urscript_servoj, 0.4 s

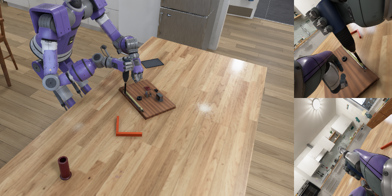R joints 37 25 -35 127 -45 -46 150, 535 -65 994, 74 67 7, 66 -74 6, 0, tips 65 95 80, 22 37 77, 5 34 75, -11 32 73. L joints 65 12 -41 104 29 -84 9, 515 -32 833, 0 0 -100, -76 65 0, 2, tips 18 -35 107, 18 -59 108, 6 -43 74, -10 -40 66. Torso joints 383. Base. Camera 1054 -1205 1717, -28 74 -62, 91 41 8
servoj([0.6386, 0.4449, -0.6160, 2.2209, -0.7775, -0.8057, 2.6099]) # right
rq_move(255) # right
set_thumb([0.065, 0.095, 0.080]) # right
set_index([0.022, 0.037, 0.077]) # right
set_middle([0.005, 0.034, 0.075]) # right
set_ring([-0.011, 0.032, 0.073]) # right
servoj([1.1259, 0.2108, -0.7125, 1.8157, 0.5114, -1.4594, 0.1594]) # left
rq_move(250) # left
set_thumb([0.018, -0.035, 0.107]) # left
set_index([0.018, -0.059, 0.108]) # left
set_middle([0.006, -0.043, 0.074]) # left
set_ring([-0.010, -0.040, 0.066]) # left
set_torso([0.383])
set_base([0.000, 0.000, 0.0000])

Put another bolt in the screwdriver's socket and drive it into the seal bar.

servoj([0.6272, 0.4386, -0.6117, 2.2077, -0.7981, -0.7896, 2.6283]) # right
set_thumb([0.064, 0.095, 0.080]) # right
set_index([0.022, 0.039, 0.070]) # right
set_middle([0.005, 0.037, 0.068]) # right
set_ring([-0.011, 0.035, 0.068]) # right
servoj([1.1267, 0.2103, -0.7125, 1.8143, 0.5118, -1.4593, 0.1591]) # left
set_thumb([0.017, -0.035, 0.106]) # left
set_middle([0.006, -0.044, 0.074]) # left
set_base([0.000, 0.000, -0.0001])
